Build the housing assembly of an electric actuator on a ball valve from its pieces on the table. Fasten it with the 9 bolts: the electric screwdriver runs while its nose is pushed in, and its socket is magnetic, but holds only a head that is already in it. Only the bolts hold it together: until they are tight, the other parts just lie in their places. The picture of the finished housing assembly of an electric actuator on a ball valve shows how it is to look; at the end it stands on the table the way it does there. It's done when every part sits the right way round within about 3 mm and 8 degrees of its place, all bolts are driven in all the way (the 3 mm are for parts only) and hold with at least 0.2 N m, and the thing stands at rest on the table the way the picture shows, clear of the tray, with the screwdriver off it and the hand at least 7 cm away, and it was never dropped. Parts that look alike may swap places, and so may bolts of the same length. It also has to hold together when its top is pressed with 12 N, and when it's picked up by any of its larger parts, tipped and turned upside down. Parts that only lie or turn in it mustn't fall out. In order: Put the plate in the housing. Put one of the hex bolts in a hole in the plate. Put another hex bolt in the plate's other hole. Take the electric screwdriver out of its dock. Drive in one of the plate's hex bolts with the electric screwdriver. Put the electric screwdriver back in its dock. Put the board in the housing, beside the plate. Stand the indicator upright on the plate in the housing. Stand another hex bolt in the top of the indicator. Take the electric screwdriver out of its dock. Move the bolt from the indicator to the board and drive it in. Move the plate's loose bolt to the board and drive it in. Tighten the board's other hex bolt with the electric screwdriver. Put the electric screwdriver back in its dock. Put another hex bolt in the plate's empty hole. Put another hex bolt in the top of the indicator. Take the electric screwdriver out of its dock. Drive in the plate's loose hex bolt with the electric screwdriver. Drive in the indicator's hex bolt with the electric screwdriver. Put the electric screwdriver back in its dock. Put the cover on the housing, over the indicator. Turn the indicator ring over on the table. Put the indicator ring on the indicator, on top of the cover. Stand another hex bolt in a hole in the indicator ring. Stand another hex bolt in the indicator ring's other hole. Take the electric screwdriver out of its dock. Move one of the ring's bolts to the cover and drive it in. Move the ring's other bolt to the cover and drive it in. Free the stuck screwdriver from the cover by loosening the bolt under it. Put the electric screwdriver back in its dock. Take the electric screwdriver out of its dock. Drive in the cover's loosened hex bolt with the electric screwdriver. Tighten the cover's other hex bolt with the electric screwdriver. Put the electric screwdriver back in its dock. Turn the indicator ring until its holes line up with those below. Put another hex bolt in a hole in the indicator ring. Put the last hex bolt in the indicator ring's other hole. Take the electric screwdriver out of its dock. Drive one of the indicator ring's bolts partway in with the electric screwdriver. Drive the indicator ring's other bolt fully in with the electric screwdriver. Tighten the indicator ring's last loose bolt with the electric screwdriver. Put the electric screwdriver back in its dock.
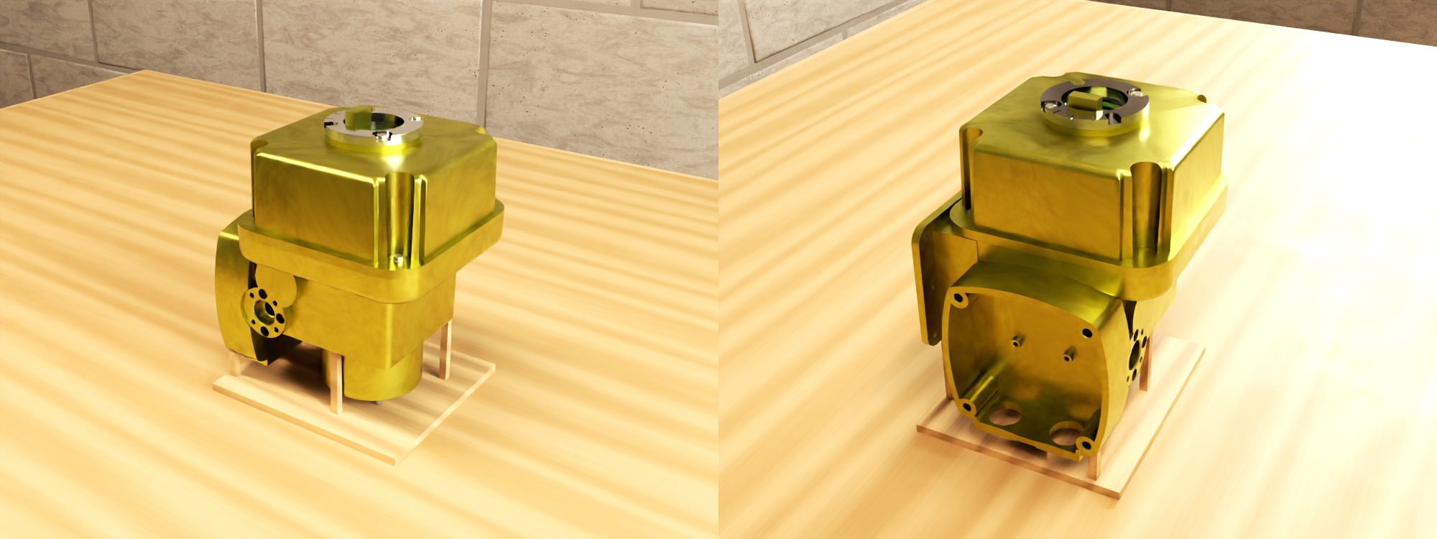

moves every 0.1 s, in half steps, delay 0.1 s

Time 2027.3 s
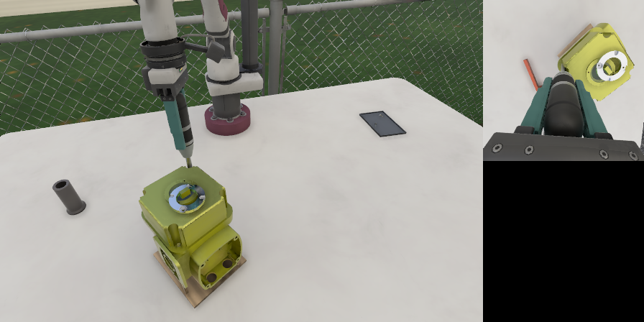C541 R469578356502600491491491401035

R501496493
R500496491480500504500
hold
hold
hold
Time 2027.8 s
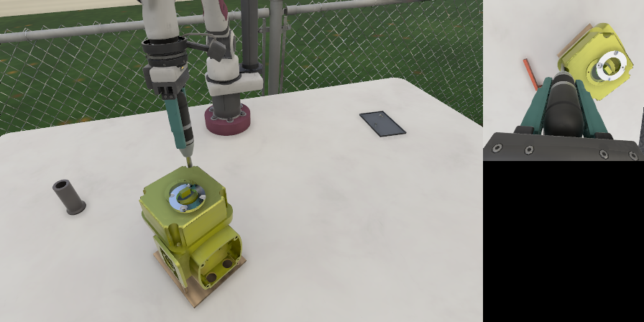C541 R470578357501599489491490401036

hold
R502496495
hold
hold
hold
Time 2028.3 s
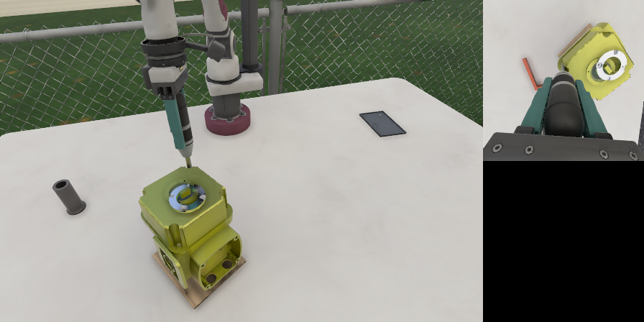C541 R470578357501599489491489401035

hold
hold
hold
hold
hold
